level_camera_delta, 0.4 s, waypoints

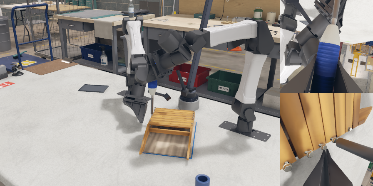R -2 575 1092, -23 77 -60, -11 -63 -77, 3. L 41 390 1081, -66 46 59, -66 1 -75, 37. Camera 618, -1 38 92, 100 2 0

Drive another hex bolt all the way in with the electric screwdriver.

R500500500 L501496500500500501490
